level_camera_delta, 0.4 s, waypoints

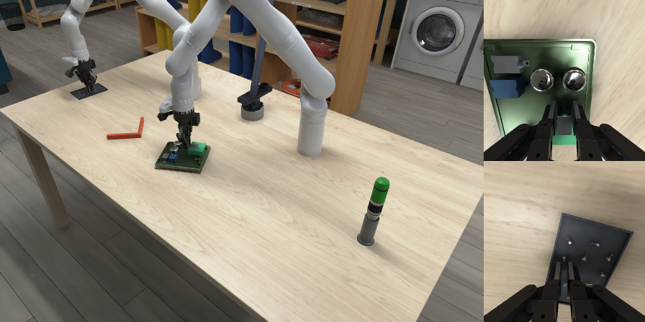R -727 794 1627, 1 100 1, -85 0 52, 7. L -205 777 1140, -1 100 1, 17 -1 98, 20. Camera 831, 0 61 80, 100 0 0

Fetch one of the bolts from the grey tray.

R501508501499500500501 L500503500500500500480
